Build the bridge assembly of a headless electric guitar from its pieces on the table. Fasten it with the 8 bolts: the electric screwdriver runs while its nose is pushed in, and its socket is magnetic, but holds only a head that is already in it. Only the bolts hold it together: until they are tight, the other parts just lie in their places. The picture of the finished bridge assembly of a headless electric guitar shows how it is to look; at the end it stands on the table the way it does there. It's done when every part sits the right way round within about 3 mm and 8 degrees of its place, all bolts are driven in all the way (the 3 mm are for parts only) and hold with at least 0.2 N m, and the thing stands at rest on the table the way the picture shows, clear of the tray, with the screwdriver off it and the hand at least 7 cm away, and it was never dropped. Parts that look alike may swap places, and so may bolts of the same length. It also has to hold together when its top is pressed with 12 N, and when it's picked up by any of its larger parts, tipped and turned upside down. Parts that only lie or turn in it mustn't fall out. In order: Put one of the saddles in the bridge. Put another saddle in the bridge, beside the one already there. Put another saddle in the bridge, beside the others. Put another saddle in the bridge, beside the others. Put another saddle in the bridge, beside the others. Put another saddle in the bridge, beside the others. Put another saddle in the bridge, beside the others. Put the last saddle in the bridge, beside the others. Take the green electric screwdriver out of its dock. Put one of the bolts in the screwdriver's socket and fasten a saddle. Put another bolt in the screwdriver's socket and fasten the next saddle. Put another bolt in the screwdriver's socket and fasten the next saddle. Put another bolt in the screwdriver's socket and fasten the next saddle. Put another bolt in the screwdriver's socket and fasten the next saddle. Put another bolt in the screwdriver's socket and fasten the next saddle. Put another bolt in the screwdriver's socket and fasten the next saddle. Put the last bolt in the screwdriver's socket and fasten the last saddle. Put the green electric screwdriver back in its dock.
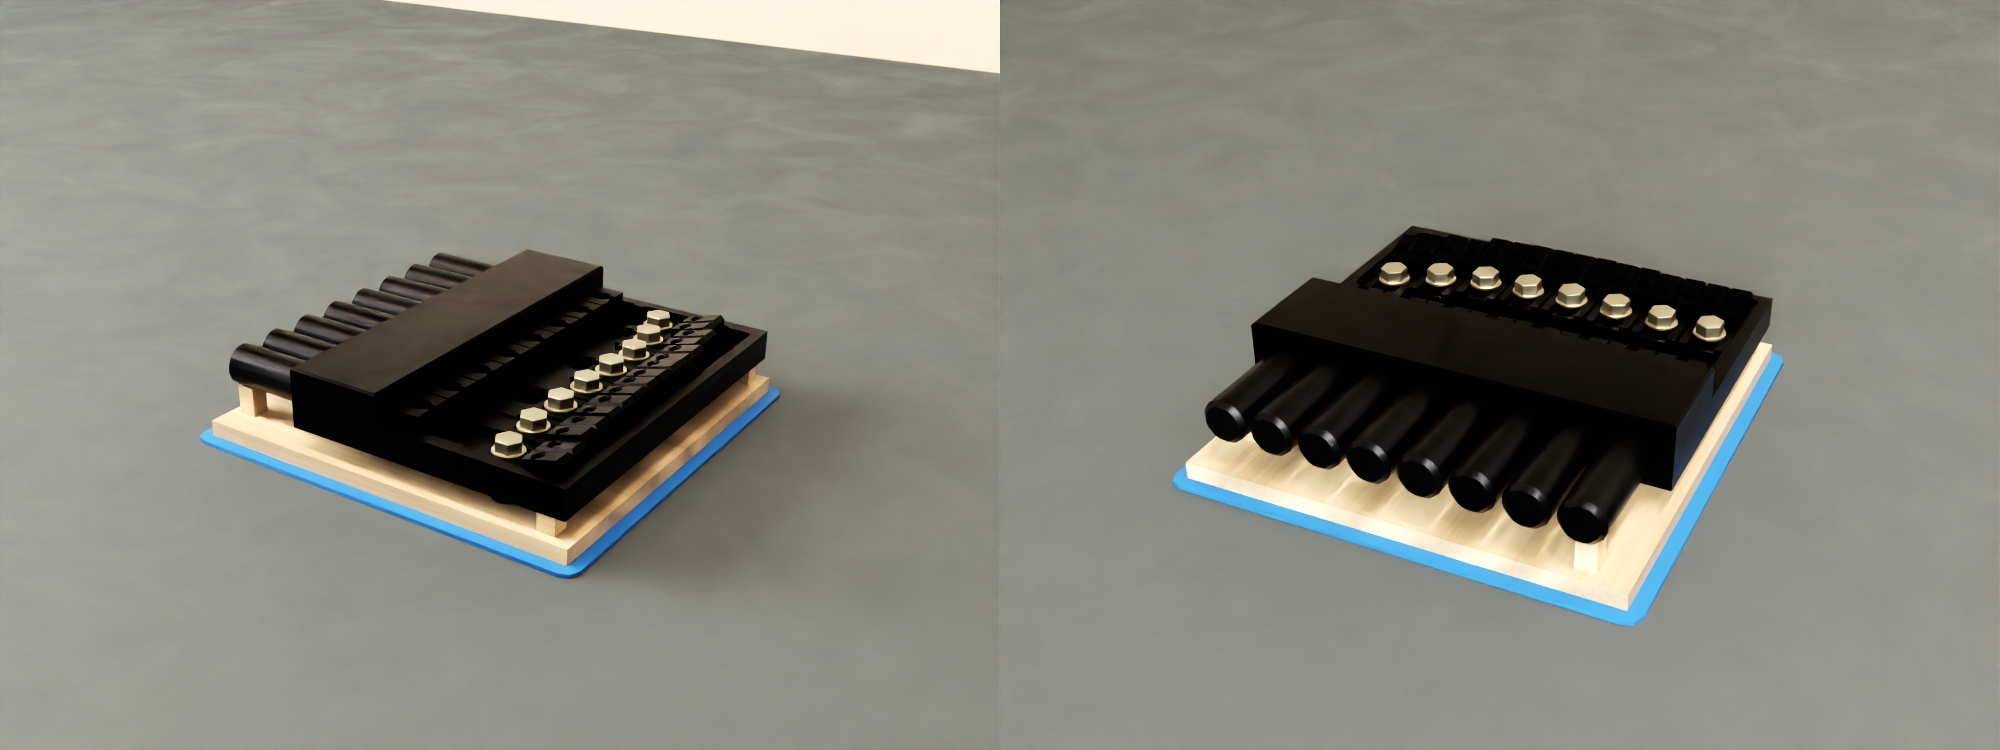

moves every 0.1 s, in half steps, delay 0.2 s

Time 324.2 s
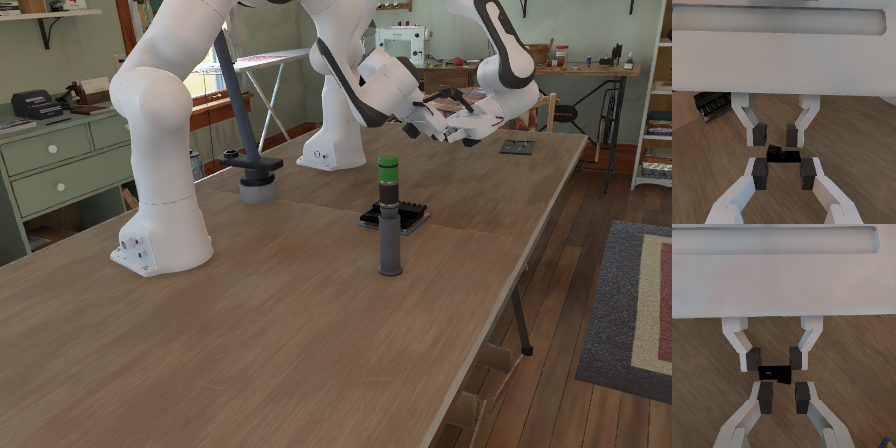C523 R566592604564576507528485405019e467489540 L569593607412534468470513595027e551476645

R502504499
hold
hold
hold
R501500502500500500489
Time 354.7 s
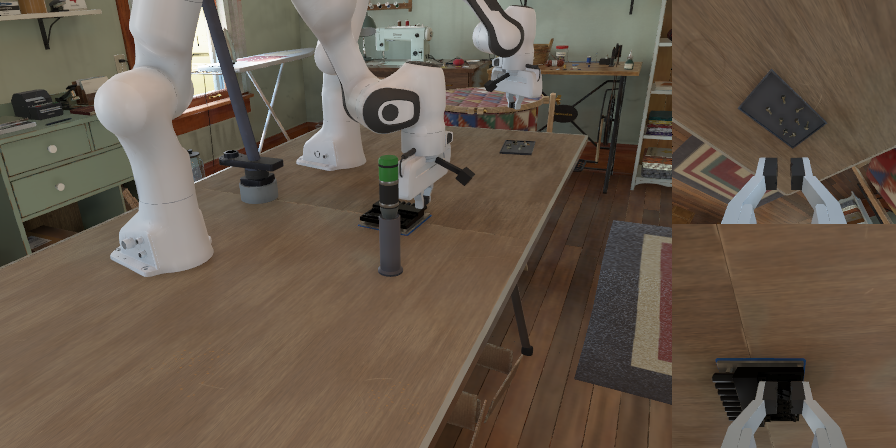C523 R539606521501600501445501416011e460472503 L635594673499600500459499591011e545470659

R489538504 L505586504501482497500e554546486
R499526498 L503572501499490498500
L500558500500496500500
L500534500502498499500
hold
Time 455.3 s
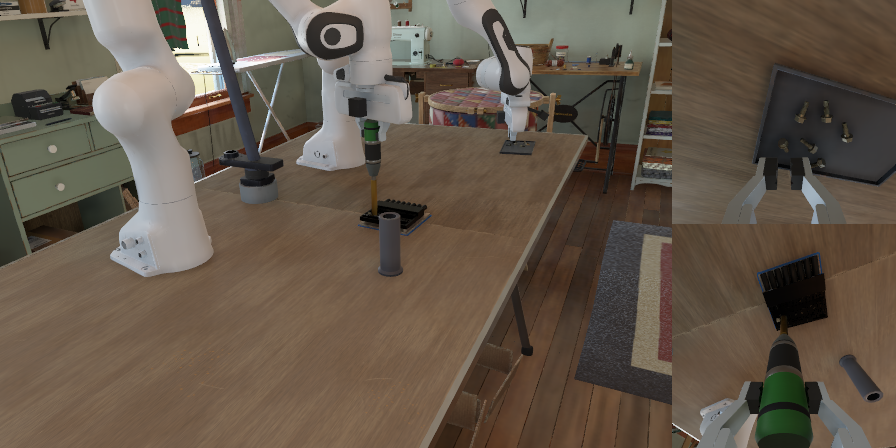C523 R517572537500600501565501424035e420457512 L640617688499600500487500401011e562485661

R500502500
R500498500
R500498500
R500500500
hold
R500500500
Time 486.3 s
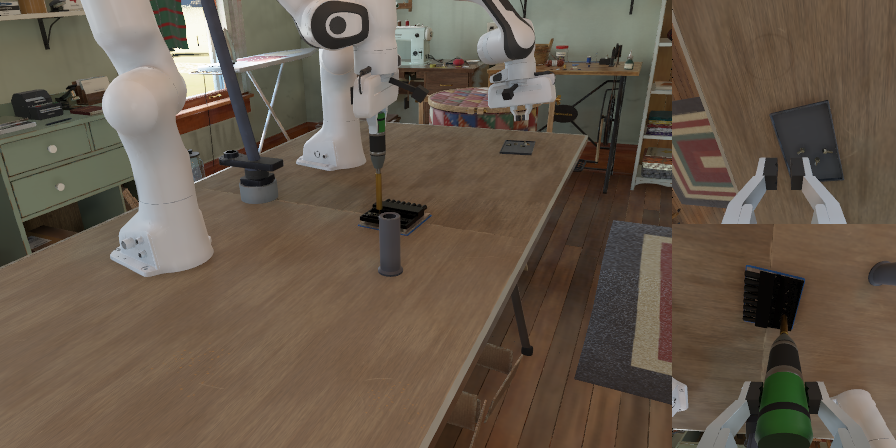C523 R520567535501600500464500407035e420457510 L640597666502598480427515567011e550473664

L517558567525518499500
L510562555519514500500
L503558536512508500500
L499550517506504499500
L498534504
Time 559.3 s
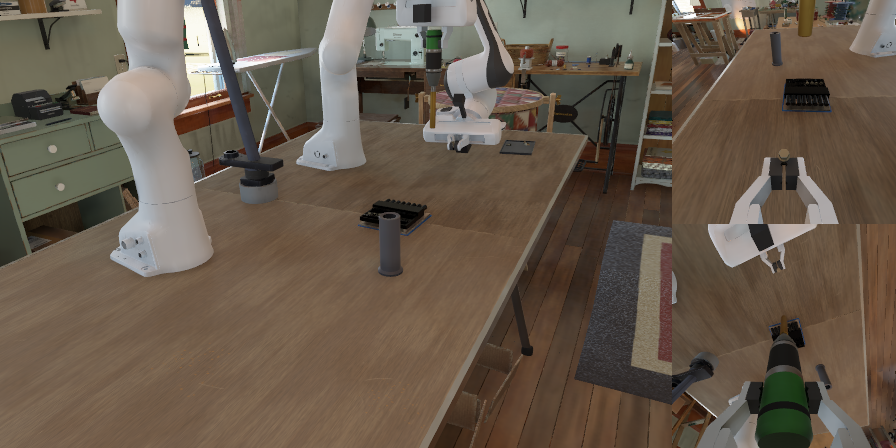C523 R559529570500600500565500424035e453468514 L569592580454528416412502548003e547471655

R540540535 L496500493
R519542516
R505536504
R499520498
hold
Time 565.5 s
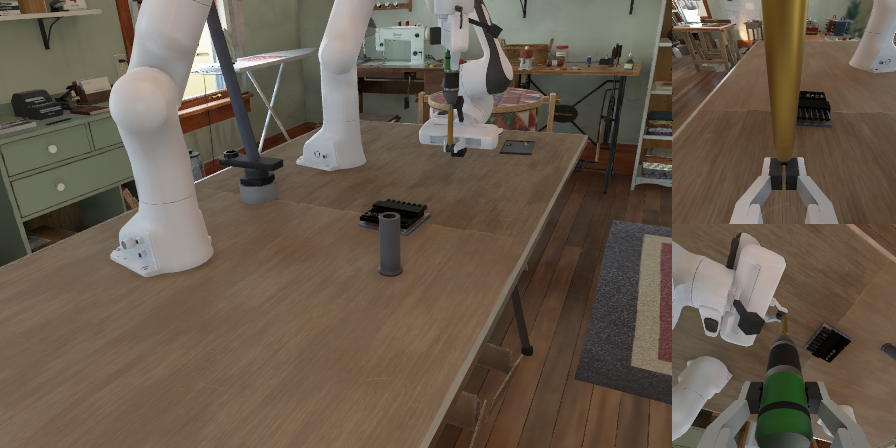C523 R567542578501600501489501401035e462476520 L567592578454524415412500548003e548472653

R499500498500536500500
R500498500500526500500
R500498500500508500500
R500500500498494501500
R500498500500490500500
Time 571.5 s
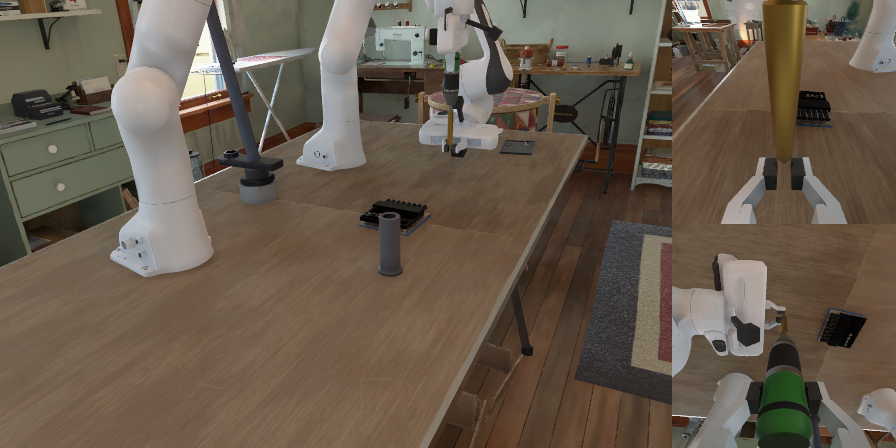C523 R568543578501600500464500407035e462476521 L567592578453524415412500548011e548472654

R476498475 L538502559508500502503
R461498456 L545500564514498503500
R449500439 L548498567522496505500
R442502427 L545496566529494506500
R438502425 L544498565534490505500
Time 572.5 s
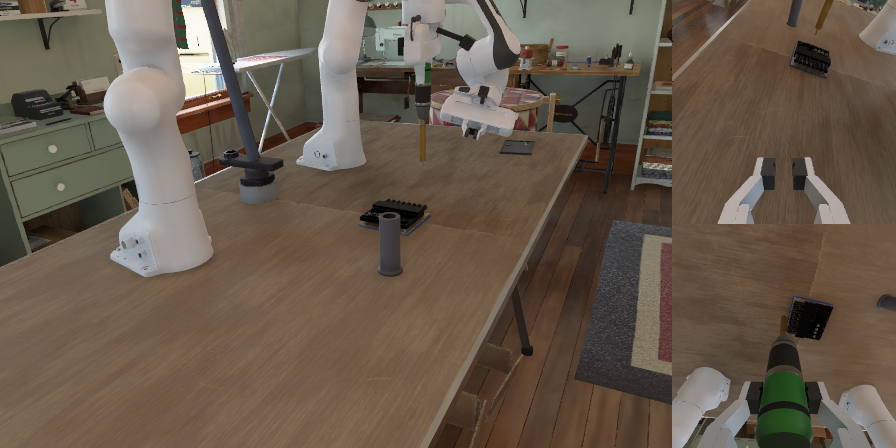C523 R543546549501600501464501407035e434460511 L589592611460555426408474531014e540467660

R436532433 L548502567536484502500
R443542441 L546504568536484502500
R457550451 L543506567534482503500
R470554466 L547506565533482501500
R485550483 L551510565534482498500
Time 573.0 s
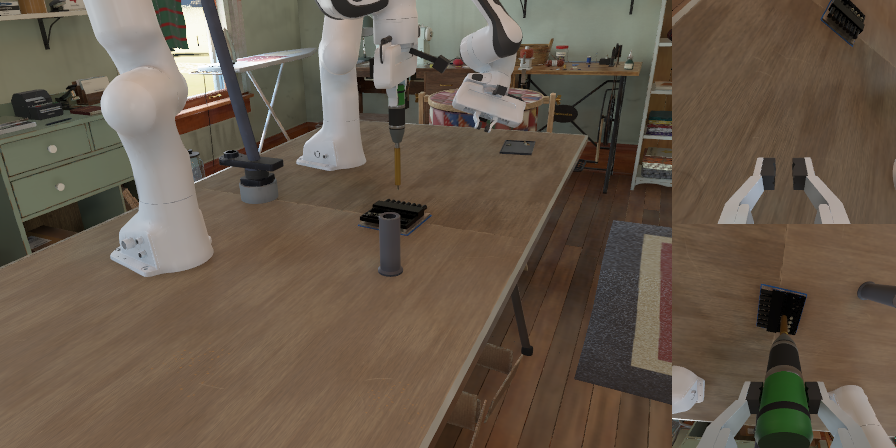C523 R528556533501600500464501407035e421457509 L602593630468575442407465506014e538465661

R494542494 L551512565534480498500
R498532501 L548512567534478498500
R499518503 L548514567533478496500
L545516566532478495500
L545518564531478493500
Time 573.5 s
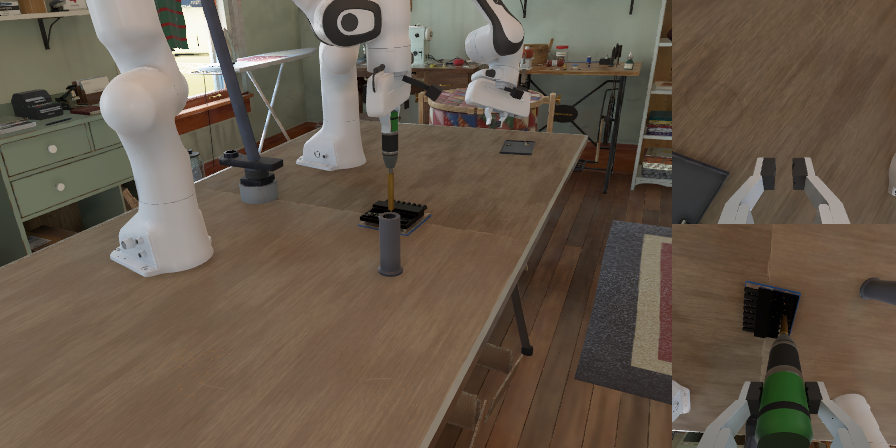C523 R526567531500600500464500407035e425457509 L615595648478590461408468477014e540467662

L547520565531476493500
L547522565531476493500
L544522562530476491500
L542530559529476490500
L542538559526478489500
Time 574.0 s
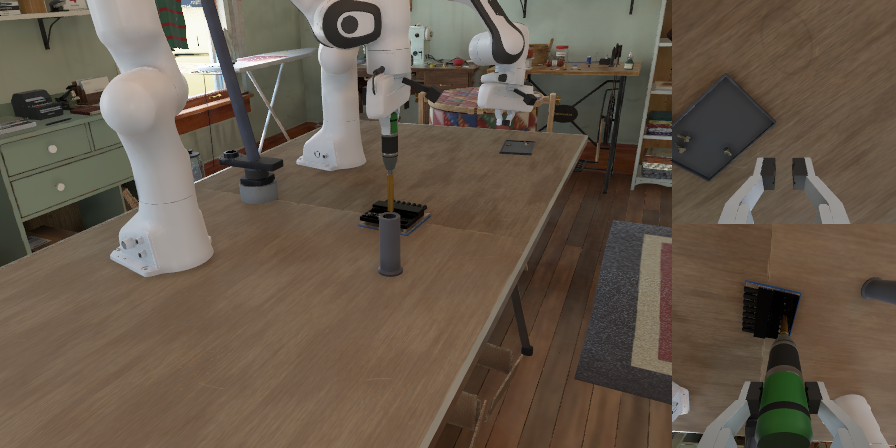C523 R526566531501600500464500407035e424457509 L627600666490598483415483450014e546470662

L537548553522482489500
L530554542515486491500
L521558527510492494500
L512552512505496497500
L504536502
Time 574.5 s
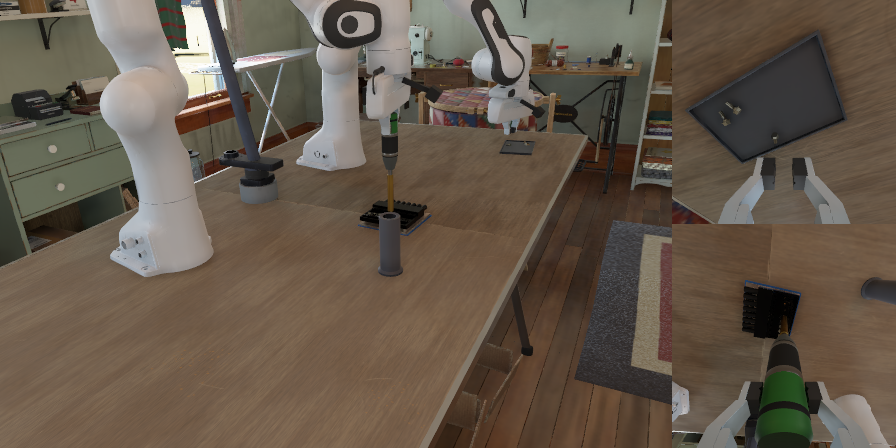C523 R526566531501600500464500407035e424457509 L636612678499600499423499436014e557479660

L500516500
hold
hold
hold
hold
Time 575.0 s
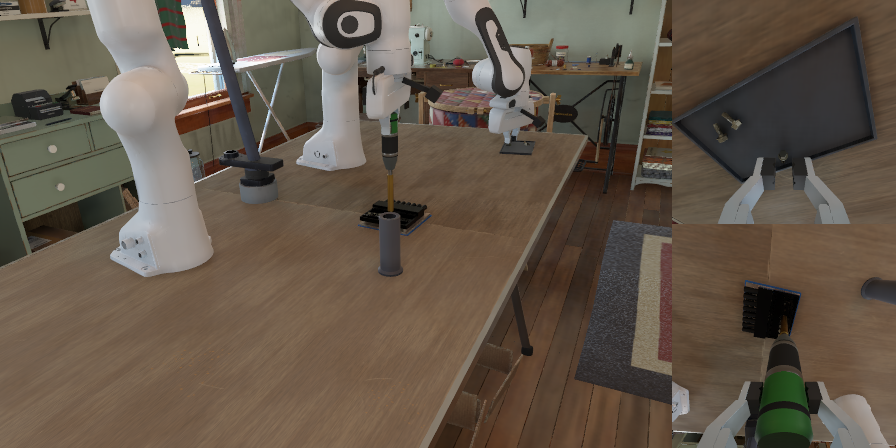C523 R526566531501600500464500407035e425457509 L636617679500600500423499436014e560482660

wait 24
R500500500
R498502501
R498504501
R499504503
hold
R500502500
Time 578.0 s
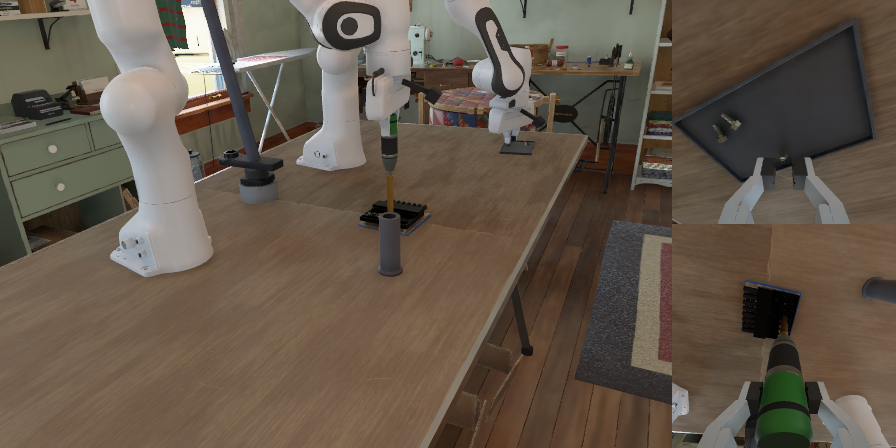C523 R526567531501600500464500407035e425457509 L636617679500600500423499436014e560482660

R500504500
hold
hold
hold
hold
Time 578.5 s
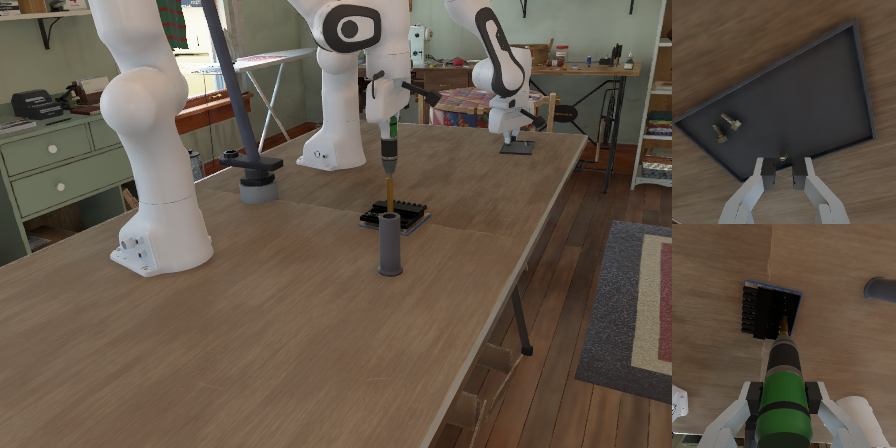C523 R526568531501600500464500407035e426457509 L636617679500600500423499436014e560482660

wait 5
R502500499
R502502499
R499502498
R500502500
R500502500
R500502500
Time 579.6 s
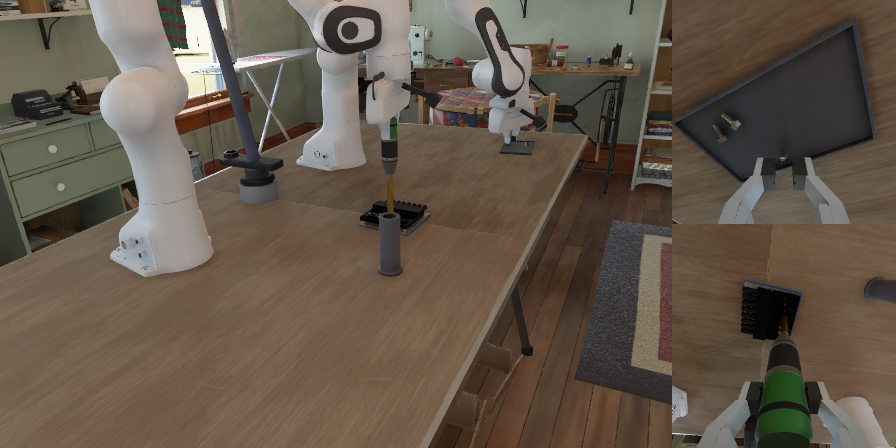C523 R526569531501600500464500407035e426457509 L636617679500600500423499436014e560482660

hold
hold
hold
R500500500
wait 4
R500504500
R500506500
R500508500
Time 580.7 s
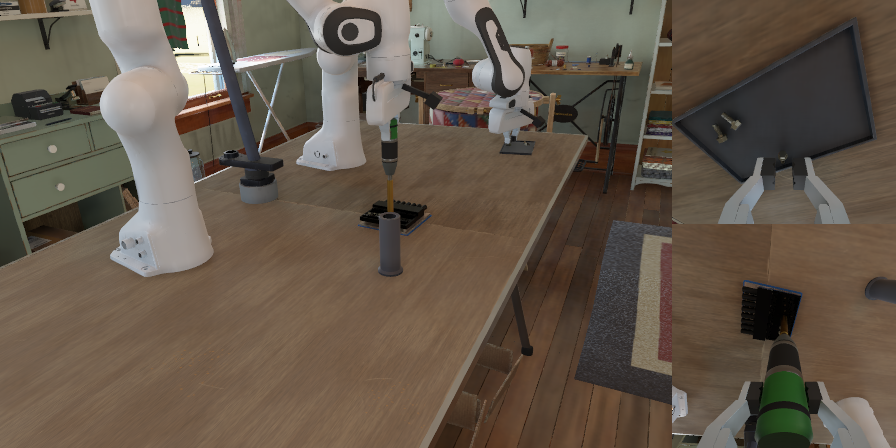C523 R526570531500600500464500407035e427458509 L636617679500600500423499436014e560482660

R500508500
R500508500
hold
hold
hold
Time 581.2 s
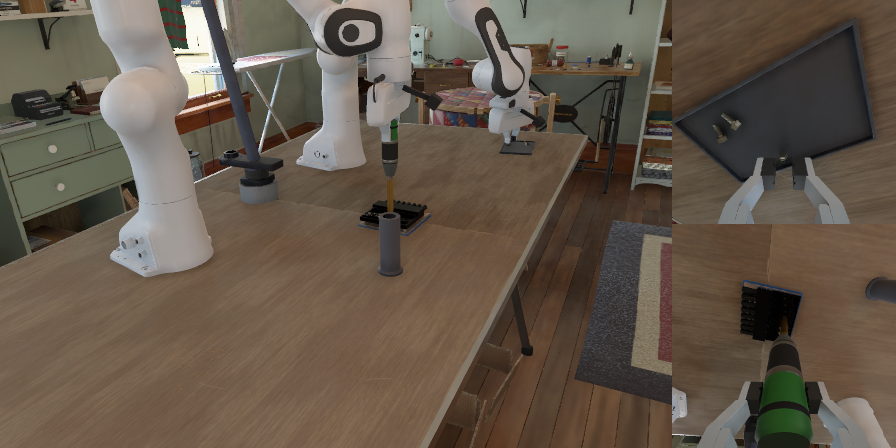C523 R526570531500600500464500407035e427458509 L636617679500600500423499436014e560482660

R499508498
hold
hold
hold
hold
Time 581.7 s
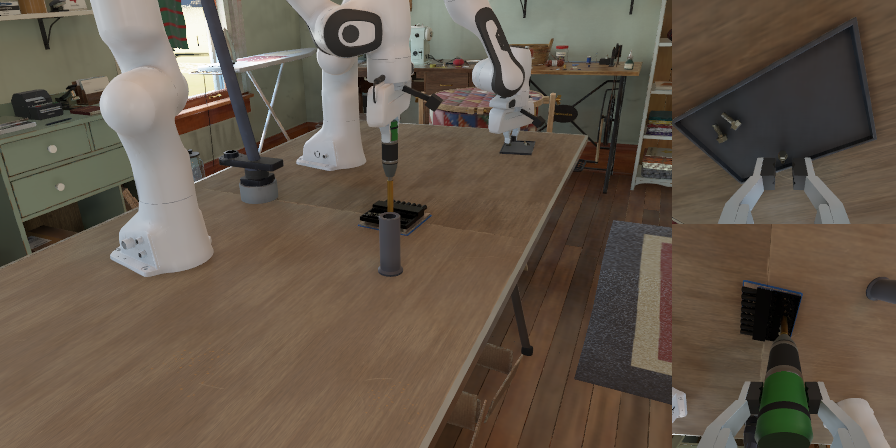C523 R526570531500600500464500407035e427458509 L636617679500600500423499436014e560482660

hold
R498508501
hold
hold
R499506498
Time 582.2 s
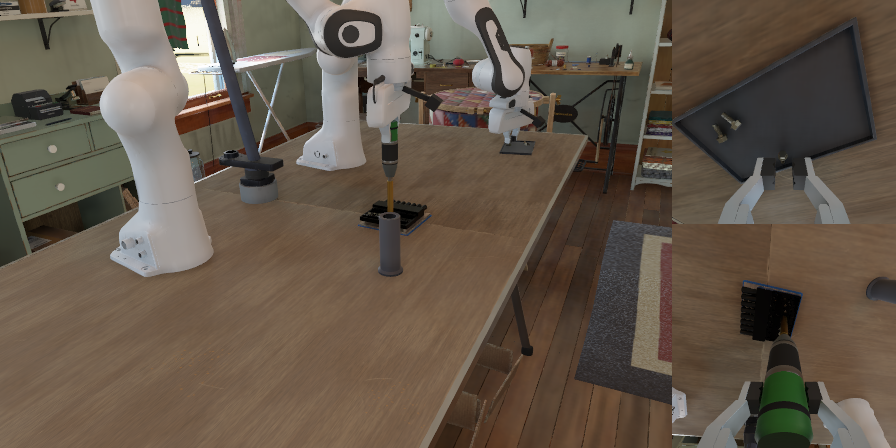C523 R526571531500600500464500407035e427458509 L636617679500600500423499436014e560482660

hold
hold
R500508500
hold
hold
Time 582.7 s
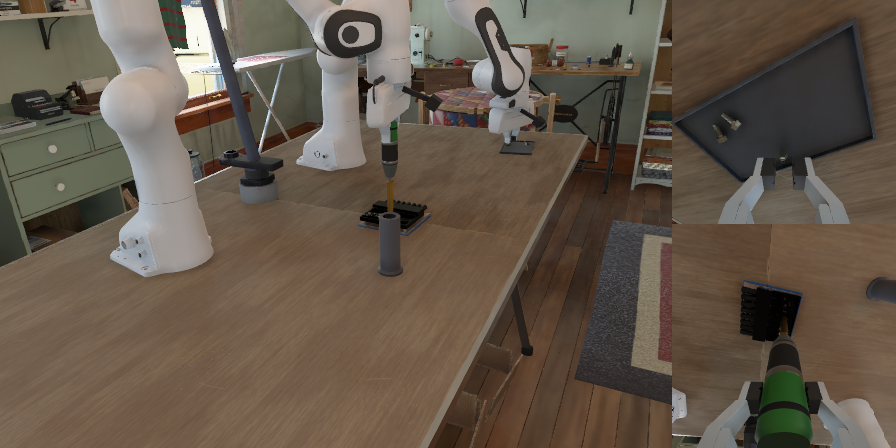C523 R526571531500600500464500407035e428458509 L636617679500600500423499436014e560482660

hold
hold
hold
hold
R499508498
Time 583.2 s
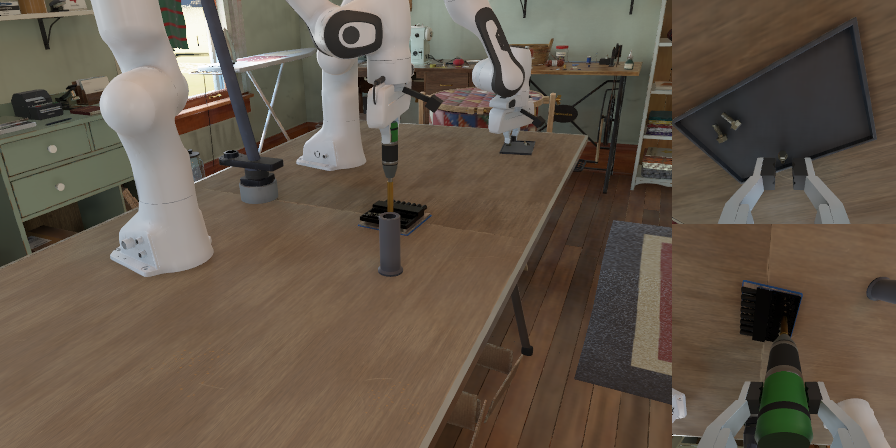C523 R526571531500600500464500407035e428458509 L636617679500600500423499436014e560482660

hold
hold
hold
hold
hold
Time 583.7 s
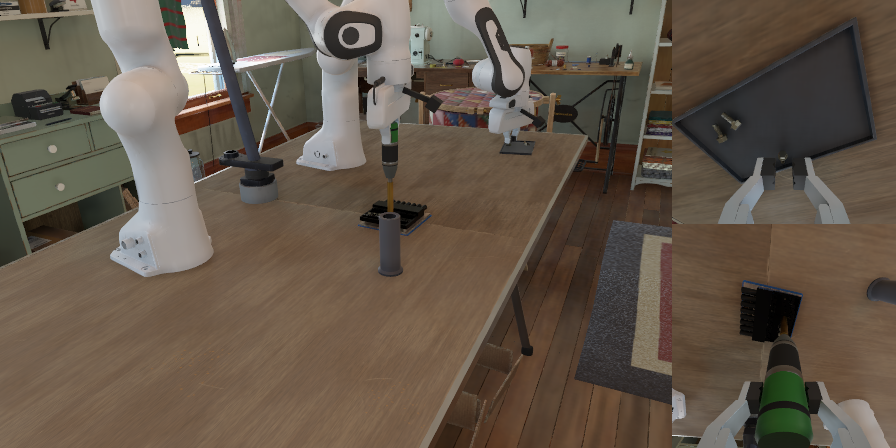C523 R526571531500600500464500407035e428458509 L636617679500600500423499436014e560482660

R498506501
R498502501
R498500501
R499498498
hold
R500500500
hold
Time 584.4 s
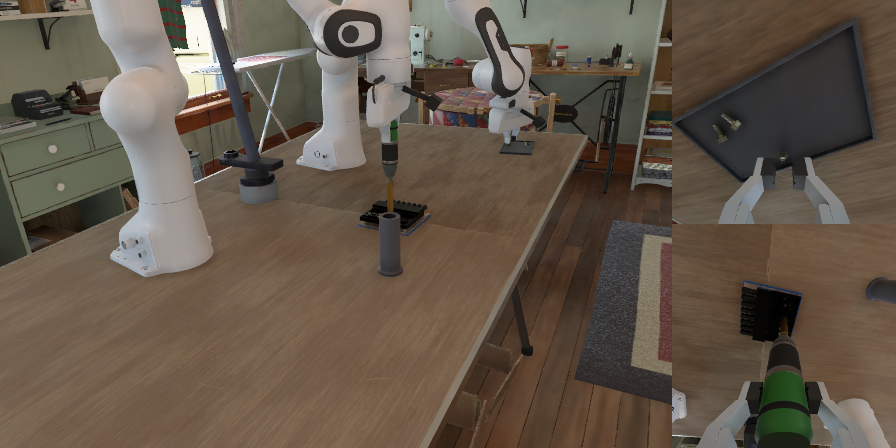C523 R526571531501600500464500407035e427458509 L636617679500600500423499436014e560482660

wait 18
L502502499
R500496500 L503506501
R500492500 L503510501
R500486500 L500510500
R501482502 L500508500
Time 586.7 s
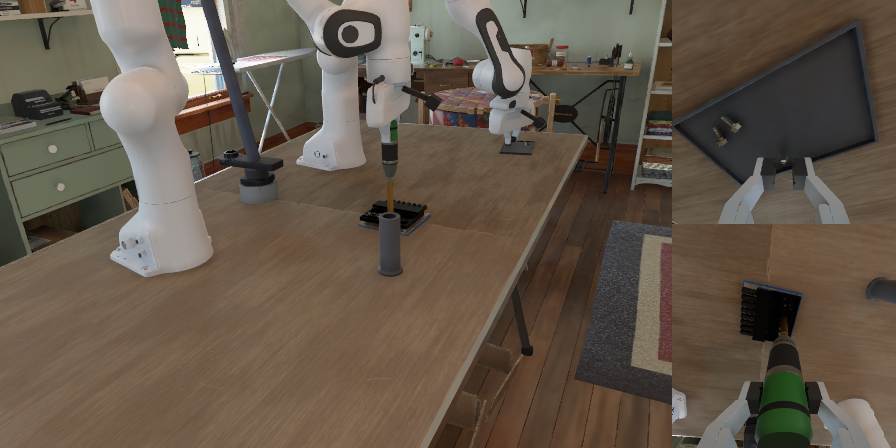C523 R526571531501600500464500407035e427458509 L637618679500600500423499436014e560483660

R501482502 L500506500
R500486500 L498504501
R500484500 L499502498
R500482500 L500502500
R500476500
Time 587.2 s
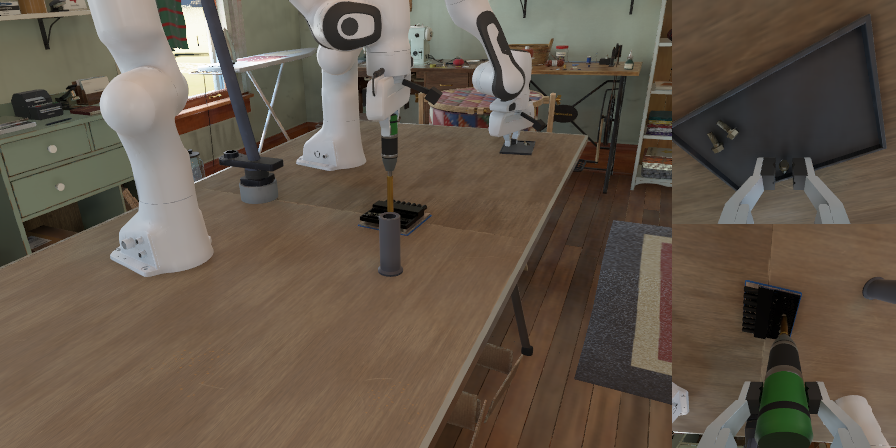C523 R526567531500600500464500407035e425457509 L637619679500600500423500436014e561483661

R499474498 L500502500
R500478500
R500484500 L500502500
hold
hold
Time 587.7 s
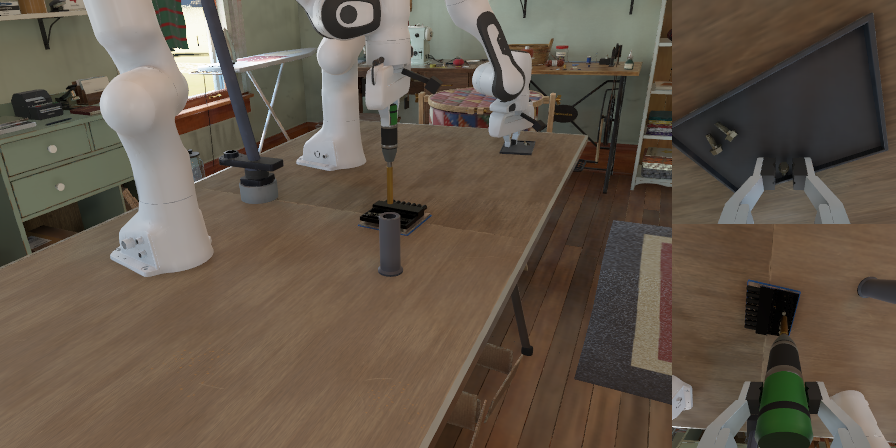C523 R526562531500600500464500407035e421457509 L637620679500600500423499436014e561484661

R500498500 L500500500500500500494
hold
hold
hold
hold
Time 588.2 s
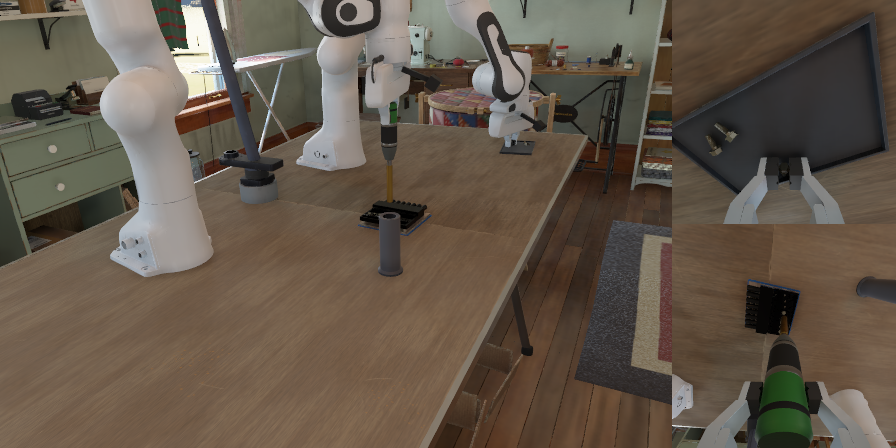C523 R526561531501600500464500407035e421457509 L637620679500600500423499436009e561484661

L500500500500500500497
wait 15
L500498500
L500496500
L503496501
L508498498
L515500493500502500500
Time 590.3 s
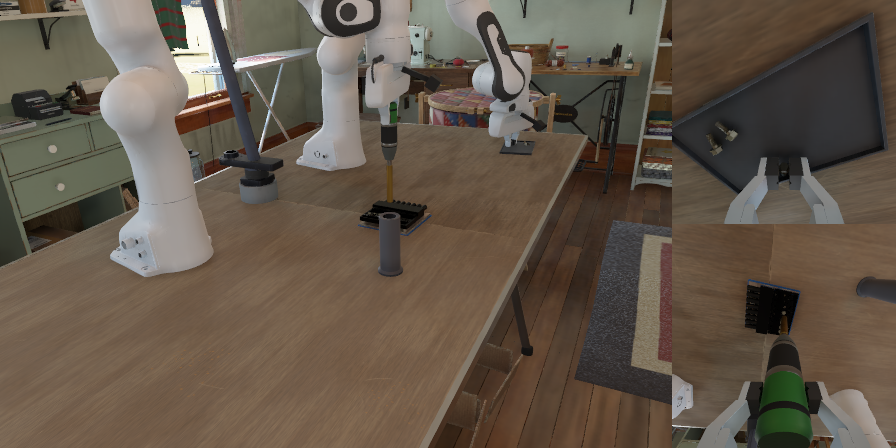C523 R526561531501600500464500407035e421457509 L637619679500600500423499436008e561484661

L515500491
L514500492502502499500
L507502496
hold
L499502503
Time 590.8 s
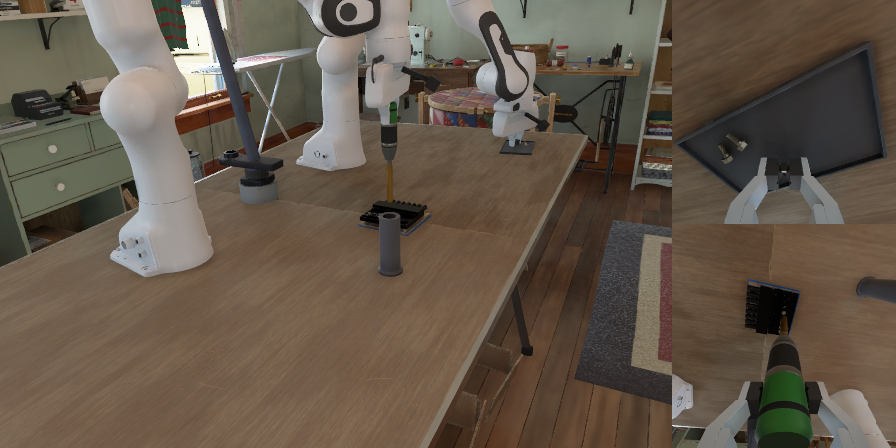C523 R526561531501600500464500407035e421457509 L640619677500600500423500437008e562485660

L500502500500500500505
hold
L500500500
hold
hold
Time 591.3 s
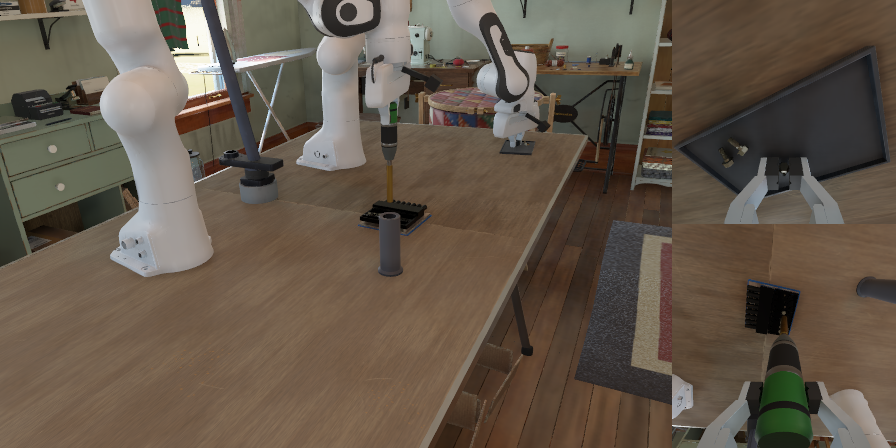C523 R526561531501600500464500407035e421457509 L640620677500600500423500437013e563485660

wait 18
L496500505
L489498513
L487498517500502500500
L489500516
L492502510
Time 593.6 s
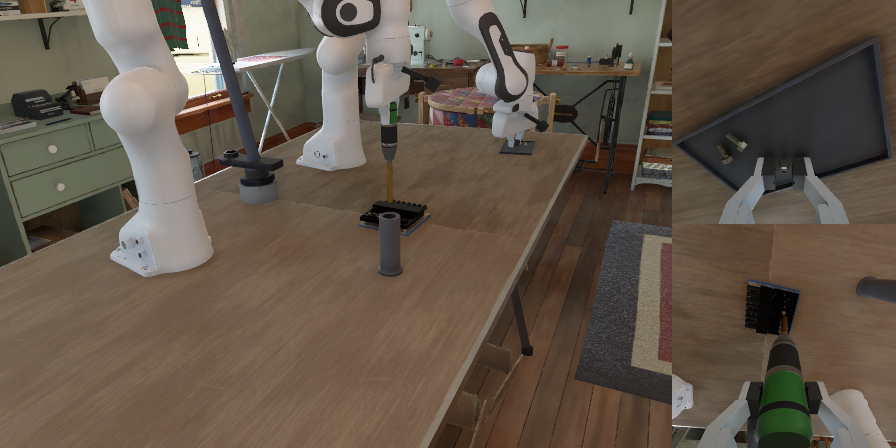C523 R526561531501600500464500407035e421457509 L639620679500600501422500437013e562484661

hold
hold
L500502500
hold
hold
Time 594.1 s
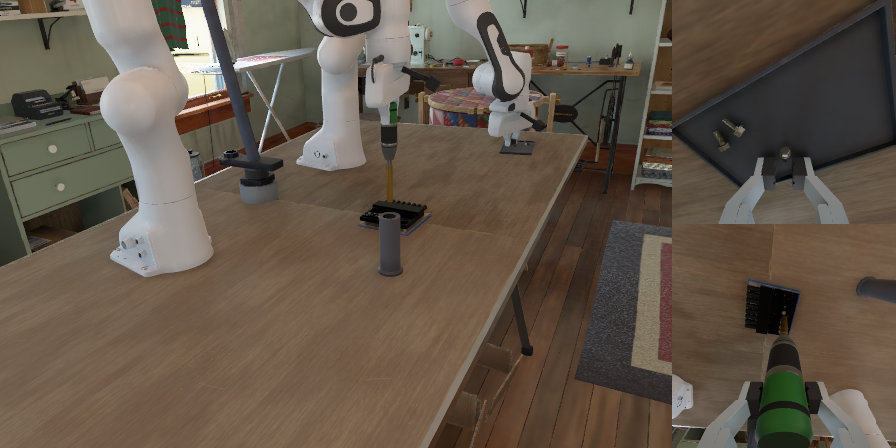C523 R526561531501600500464500407035e421457509 L637620681500600500422500437013e562484661

L500500500
L500500500500500500487
hold
hold
hold
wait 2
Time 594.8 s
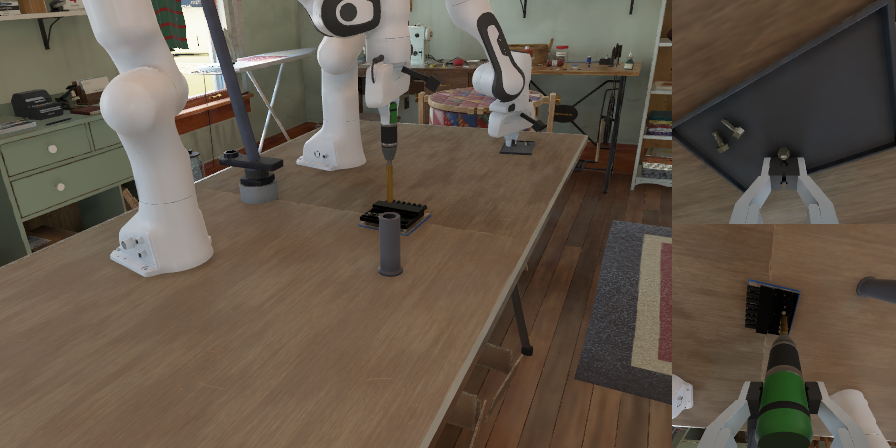C523 R526561531501600500464500407035e421457509 L637620681500600500422500437003e562484661

hold
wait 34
L499490498498500501500
L496470498498502501500
L490450487494506501500
L478440471487510506500
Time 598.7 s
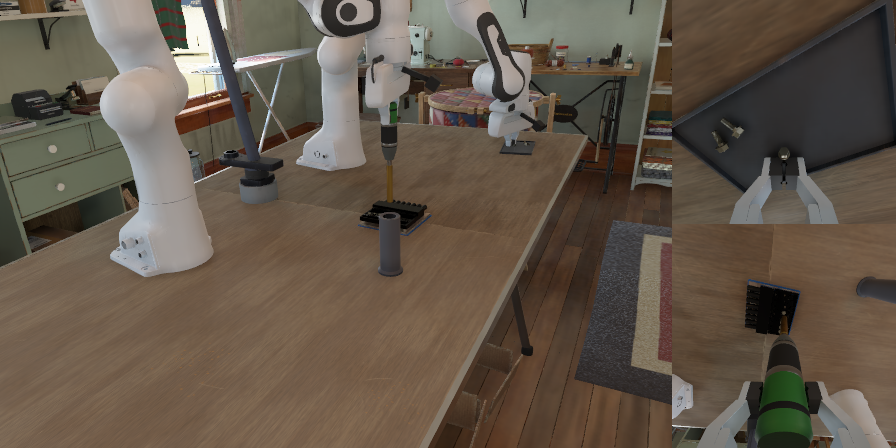C523 R526561531501600500464500407035e421457509 L637619681499600500422499438003e560482662

L465438458482516509500
L456442450475522508500
L448452440470524509500
L444464434468522510500
L445472428468522510500
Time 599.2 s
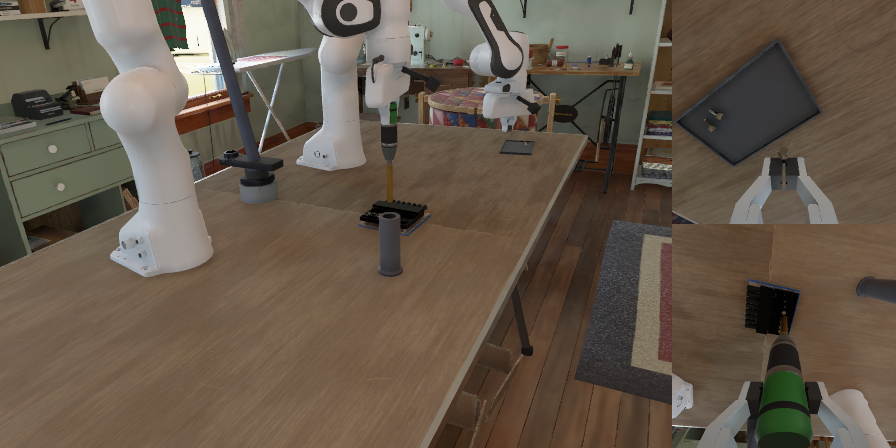C523 R526561531500600500464500407035e421457509 L629604671494599485414487450003e547471664

L445478428467524508500
L445480428467524504500
L444482426467522504500
R501486502 L442484427467520504500
R504464502 L442484427464520503500
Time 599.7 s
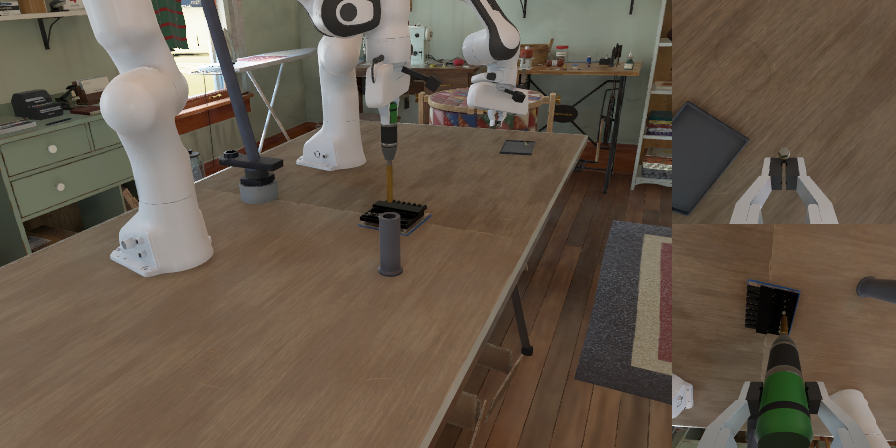C523 R526561531501600500464500407035e421457509 L614597652483591461407472476003e539466664

R514442515 L444484426463520501500
R527430533 L448484426465520500500
R538426552 L448486426464518498500
R546432561 L447486427464518498500
R551440565 L446490425463516497500
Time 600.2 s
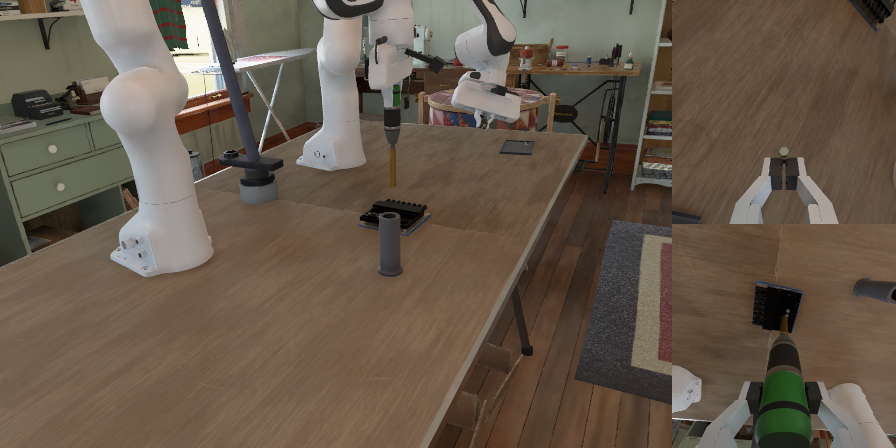C523 R530549536501600500464500407035e421457510 L599593633473575440405468503003e535464663

R555442567 L443492422463514497500
R557444571 L442494420462514495500
R558450577 L442494420464514494500
R560458580 L442492420464512494500
R560462580 L448492422461510493500
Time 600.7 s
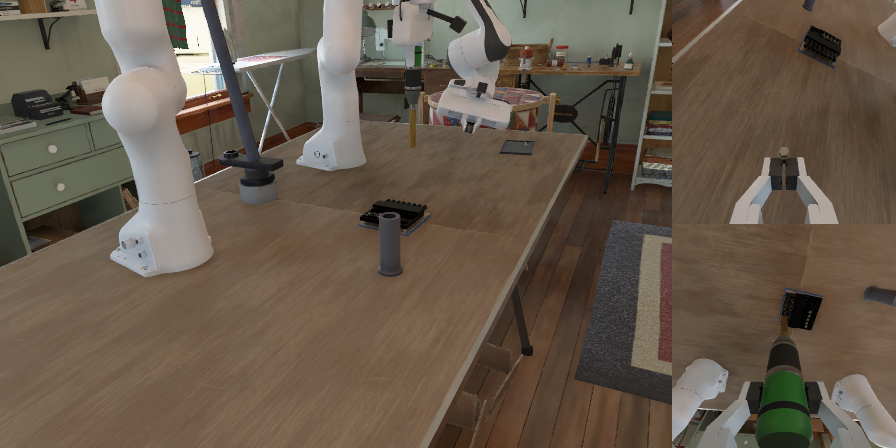C523 R544533554500600500464500407035e435460512 L585590613466554423406478526003e535464660

R559468579e579536515 L454494427461510493500
R558478580 L459494436464508494500
R555490579 L468494447471506494500
R552502583 L476498456479502496500
R547518570 L485500472487500498500
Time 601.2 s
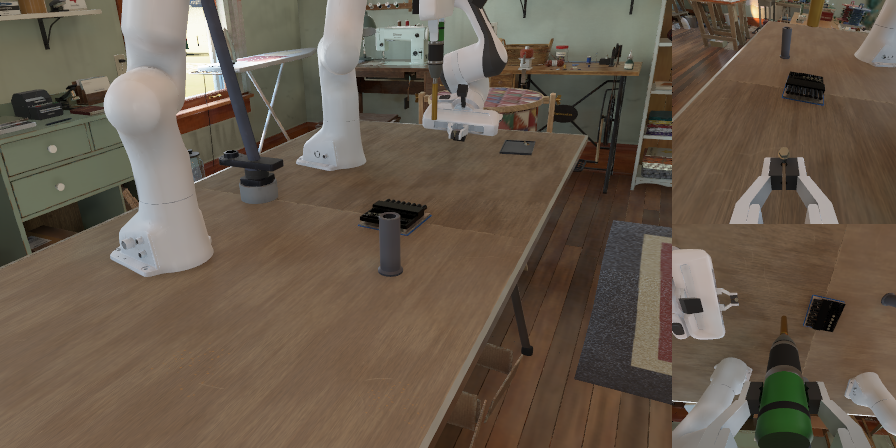C523 R560525575500600500464500407035e457471518 L572588594461530413408495540003e541467658

R537536546 L493500488
R523544523
R509542511
R500528504
hold
